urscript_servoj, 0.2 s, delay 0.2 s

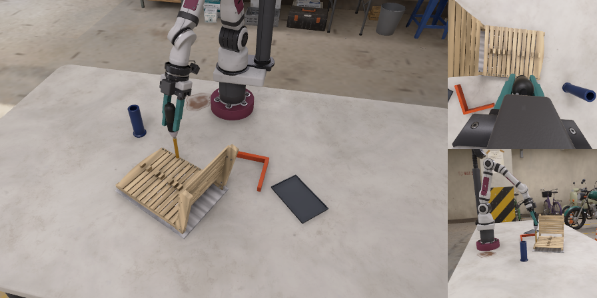R joints 16 7 128 -14 30 5, 350 -111 181, 31 -14 -94, -40 -92 1, 31. Camera 993 191 765, -69 -16 -70, -22 98 -1
servoj([0.2775, 0.1156, 2.2335, -0.2393, 0.5163, 0.0938])
rq_move(156)

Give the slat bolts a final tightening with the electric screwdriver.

servoj([0.2781, 0.1259, 2.2355, -0.2378, 0.5084, 0.0972])
rq_move(253)
